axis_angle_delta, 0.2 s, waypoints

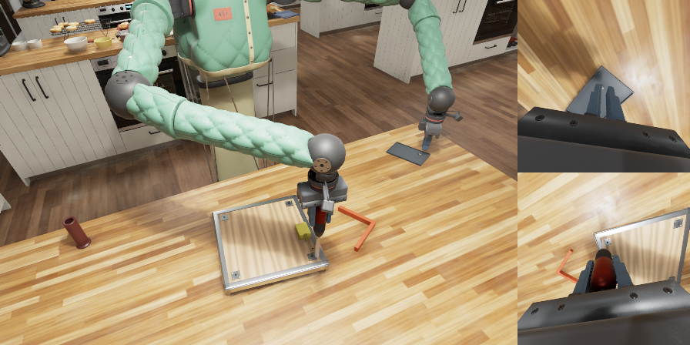R 917 -48 203, 0 0 -100, -17 -98 0, 32. L 633 610 51, 0 0 -100, 77 -63 0, 10. Base. Camera 1390 -357 821, -74 24 -63, 36 93 -7

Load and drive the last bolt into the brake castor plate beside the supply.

right position: 0.0 0.0 0.1; rotation: -0.02 -0.67 -0.74 0.5; gripper: 0.0
left position: -0.3 0.1 -1.0; rotation: 0.01 -0.03 1.00 12.4
base: 0.0 0.0 0.0
